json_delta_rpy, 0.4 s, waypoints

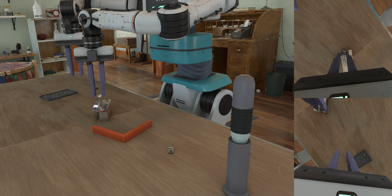R 469 -178 120, 0 0 -100, 82 -58 0, 29. L 470 27 75, 0 0 -100, -82 58 0, 23. Base. Camera 829 835 323, -55 -78 -30, -81 59 -5

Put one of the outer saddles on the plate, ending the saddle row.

{"left": {"position": {"x": 1.0, "y": -2.6, "z": -4.9}, "rotation": {"roll": -0.2, "pitch": -0.3, "yaw": 0.1}, "grip": 0.00}, "base": {"forward": -0.1, "left": 0.0, "turn_left": 0.0}}
